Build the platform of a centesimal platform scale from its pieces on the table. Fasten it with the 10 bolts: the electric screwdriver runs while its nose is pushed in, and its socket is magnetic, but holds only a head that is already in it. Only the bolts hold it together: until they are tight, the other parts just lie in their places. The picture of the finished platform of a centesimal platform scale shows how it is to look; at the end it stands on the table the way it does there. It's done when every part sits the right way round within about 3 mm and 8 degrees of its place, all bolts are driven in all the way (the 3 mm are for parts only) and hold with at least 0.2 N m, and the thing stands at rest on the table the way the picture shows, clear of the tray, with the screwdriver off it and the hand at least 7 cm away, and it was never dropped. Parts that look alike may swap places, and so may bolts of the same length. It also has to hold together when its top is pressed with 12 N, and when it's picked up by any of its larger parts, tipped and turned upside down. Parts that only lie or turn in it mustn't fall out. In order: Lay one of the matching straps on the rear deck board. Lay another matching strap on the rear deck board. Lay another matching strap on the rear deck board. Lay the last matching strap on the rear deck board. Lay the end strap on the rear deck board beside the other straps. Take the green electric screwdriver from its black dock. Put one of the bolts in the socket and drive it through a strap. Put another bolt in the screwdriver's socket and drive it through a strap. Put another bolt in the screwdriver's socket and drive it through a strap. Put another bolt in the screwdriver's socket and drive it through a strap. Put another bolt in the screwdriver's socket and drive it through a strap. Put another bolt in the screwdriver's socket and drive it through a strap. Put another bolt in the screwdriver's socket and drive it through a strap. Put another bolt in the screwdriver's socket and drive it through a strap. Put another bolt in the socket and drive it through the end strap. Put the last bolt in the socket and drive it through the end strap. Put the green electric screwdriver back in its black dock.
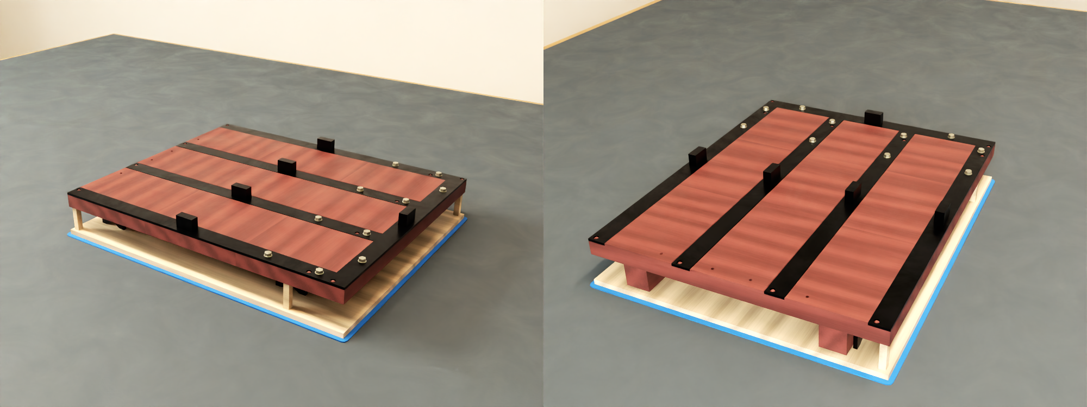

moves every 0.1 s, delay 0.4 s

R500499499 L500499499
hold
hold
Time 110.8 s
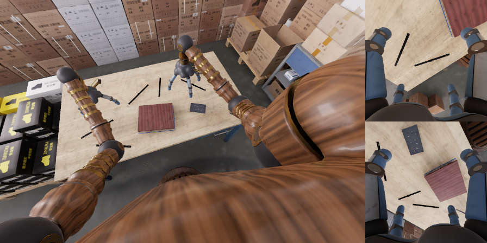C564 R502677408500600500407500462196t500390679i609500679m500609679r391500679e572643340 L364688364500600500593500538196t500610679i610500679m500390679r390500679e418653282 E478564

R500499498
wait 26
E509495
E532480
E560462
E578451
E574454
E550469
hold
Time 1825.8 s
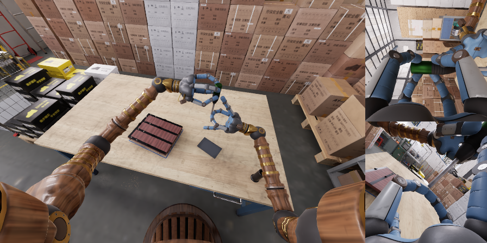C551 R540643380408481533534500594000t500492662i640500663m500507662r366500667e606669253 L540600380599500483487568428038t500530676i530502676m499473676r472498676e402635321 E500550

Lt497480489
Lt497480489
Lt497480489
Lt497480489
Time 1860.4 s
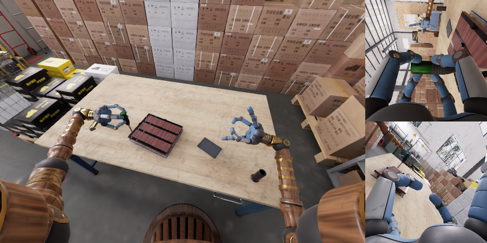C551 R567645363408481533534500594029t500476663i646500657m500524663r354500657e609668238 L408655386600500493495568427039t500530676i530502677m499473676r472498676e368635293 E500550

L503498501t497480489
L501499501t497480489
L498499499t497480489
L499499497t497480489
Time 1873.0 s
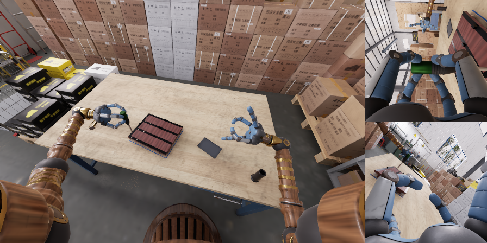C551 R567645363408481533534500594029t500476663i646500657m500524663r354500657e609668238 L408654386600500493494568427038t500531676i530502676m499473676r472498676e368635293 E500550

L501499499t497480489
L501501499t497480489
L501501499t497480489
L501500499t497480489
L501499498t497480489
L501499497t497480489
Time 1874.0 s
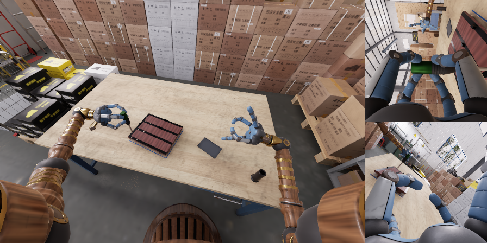C551 R567645363408481533534500594029t500476663i646500657m500524663r354500657e609668238 L408655386600500493495568427038t500531676i530502676m499473676r472498676e369635293 E500550

Lt497480489
L501498497t497480489
L502498498t497480489
L501499501t497480489
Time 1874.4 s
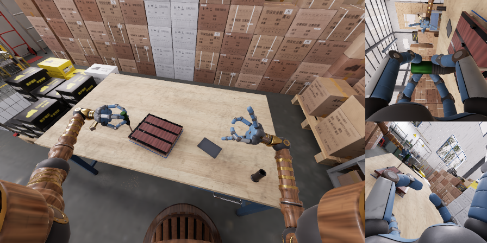C551 R567645363408481533534500594029t500476663i646500657m500524663r354500657e609668238 L408655386600500493495568427038t500531676i530502676m499473676r472498676e369635293 E500550

L500499500t497480489
L499499497t497480489
L500499497t497480489
L502498499t497480489
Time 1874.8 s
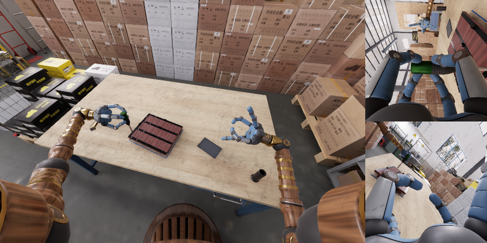C551 R567645363408481533534500594029t500476663i646500657m500524663r354500657e609668238 L408655386600500493495568427038t500531676i530502676m499473676r472498676e369635293 E500550

L502499500t497480489
L500499500t497480489
Lt497480489
L501498497t497480489
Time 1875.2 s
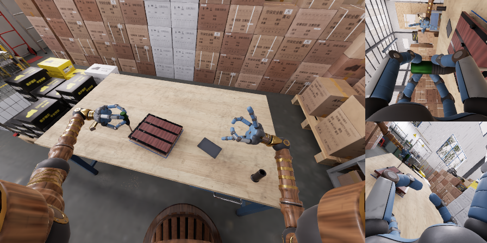C551 R567645363408481533534500594029t500476663i646500657m500524663r354500657e609668238 L408655386600500493495568427038t500531676i530502676m499473676r472498676e369635293 E500550

L502499498t497480489
L502499501t497480489
L500499501t497480489
L497499498t497480489
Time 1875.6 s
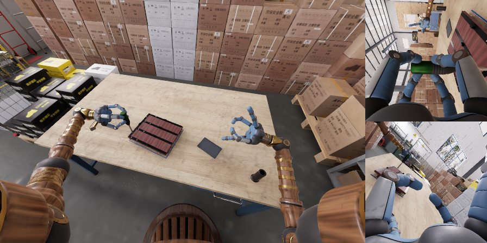C551 R567645363408481533534500594029t500476663i646500657m500524663r354500657e609668238 L408655386600500492494568427038t500530676i530502676m499473676r472498676e369635293 E500550

L499498496t497480489e497497501
L503498497t497480489
Lt497480489
L501500499t497480489
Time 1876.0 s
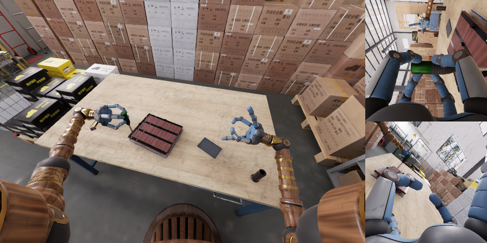C551 R567645363408481533534500594029t500476663i646500657m500524663r354500657e609668238 L408656387600500492494568427039t500531676i530502676m499473676r472498676e369635294 E500550

L500499500t497480489
Lt497480489
L500498499t497480489
Lt497480489
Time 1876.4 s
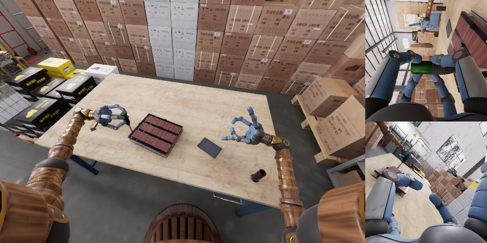C551 R567645363408481533534500594029t500476663i646500657m500524663r354500657e609668238 L408656386600500493495568427038t500530676i530502676m499473676r472498676e369635293 E500550

Lt497480489
Lt497480489
Lt497480489
Lt497480489
Lt497480489
Lt497480489
Lt497480489
Lt497480489
Lt497480489
Lt497480489
Lt497480489
Lt497480489
Lt497480489
Lt497480489
Lt497480489
Lt497480489
Lt497480489
Lt497480489
Lt497480489
Lt497480489
Lt497480489
Lt497480489
Lt497480489
Lt497480489
Lt497480489
Lt497480489
Lt497480489
Lt497480489i470480481
Lt497480489
Lt497480489
Lt497480489
Lt497480489
Lt497480489
Lt497480489
Lt497480489
Lt497480489
Lt497480489
Lt497480489
Lt497480489
Lt497480489
Lt497480489
Lt497480489
Lt497480489
Lt497480489
Lt497480489
Lt497480489
Lt497480489
Lt497480489
Lt497480489
Lt497480489
Lt497480489
Lt497480489
L501500498t497480489
L501503498t497480489
L500503498t497480489
L501503499t497480489
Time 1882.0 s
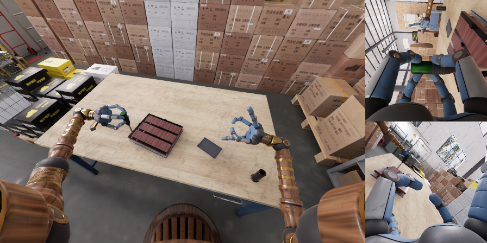C551 R567645363408481533534500594029t500476663i646500657m500524663r354500657e609668238 L408656386600500493495568427038t500531676i530502676m499473676r472498676e369634294 E500550

L501503499t497480489
L501503499t497480489
Lt497480489
L501503499t497480489
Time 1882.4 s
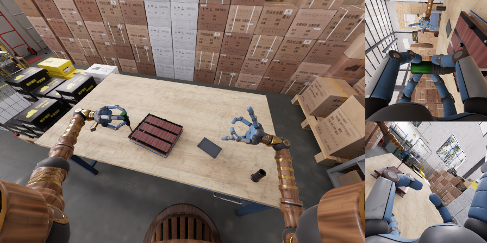C551 R567645363408481533534500594029t500476663i646500657m500524663r354500657e609668239 L408657386600500493495568427038t500530676i530502676m499473676r473497676e369635295 E500550

Lt497480489
Lt497480489
L501503499t497480489
Lt497480489
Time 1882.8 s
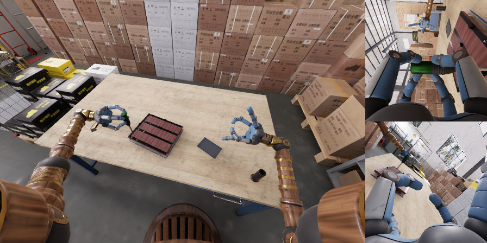C551 R567645363408481533534500594029t500476663i646500657m500524663r354500657e609668239 L408658387600500493495568427038t500530676i530502676m499473676r473497676e369635295 E500550

L501503499t497480489
L501504499t497480489
Lt497480489
Lt497480489
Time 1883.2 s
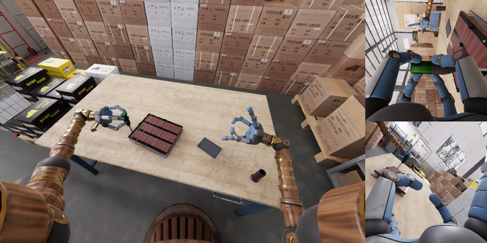C551 R567645363408481533534500594029t500476663i646500657m500524663r354500657e609668239 L408658387600500493495568427038t500530676i530502676m499472676r473497676e369635295 E500550

L502504499t497480489
Lt497480489
Lt497480489
L501504499t497480489
